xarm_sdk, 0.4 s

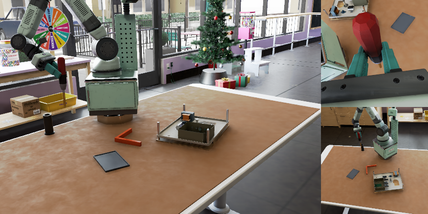R 239 -201 302, 27 77 -58, 94 -34 0, 31. Camera 1654 177 572, -95 4 -30, 5 100 -2
arm.set_servo_cartesian([239.4, -201.4, 301.6, 179.9, -54.5, 70.4])
arm.set_gripper_position(279)

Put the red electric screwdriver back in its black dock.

arm.set_servo_cartesian([193.9, -287.3, 281.0, 179.7, -55.6, 63.6])
arm.set_gripper_position(0)
